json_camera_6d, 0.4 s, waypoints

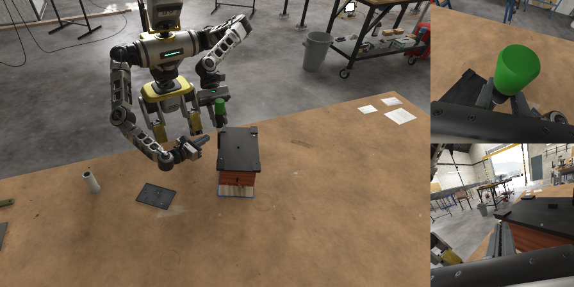R -38 -24 1107, 73 -44 53, 69 52 -51, 2. L 17 -76 920, 25 96 -10, -95 22 -22, 29. Base. Camera 960, 0 -71 -71
{"right": {"position": [-0.038, -0.024, 1.107], "rotation": [0.046, -0.735, -0.676, 0.686, 0.516, -0.514], "gripper": 0.002}, "left": {"position": [0.017, -0.076, 0.920], "rotation": [0.194, -0.152, -0.969, -0.949, 0.222, -0.224], "gripper": 0.029}, "base": [0.000, 0.000, 0.000]}

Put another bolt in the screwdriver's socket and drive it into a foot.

{"right": {"position": [-0.037, -0.023, 1.108], "rotation": [0.050, -0.734, -0.677, 0.687, 0.517, -0.510], "gripper": 0.003}, "left": {"position": [-0.018, -0.136, 0.966], "rotation": [0.203, -0.148, -0.968, -0.946, 0.224, -0.233], "gripper": 0.000}, "base": [0.000, 0.000, 0.000]}
